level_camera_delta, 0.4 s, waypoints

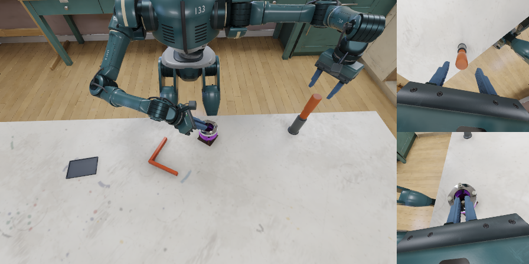R 10 619 449, 70 69 20, 29 -2 -96, 11. L 420 469 492, 0 100 0, -59 0 80, 61. Base. Camera 724, -1 83 56, 100 1 0

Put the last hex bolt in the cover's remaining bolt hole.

R497502500503501486489 L500500500
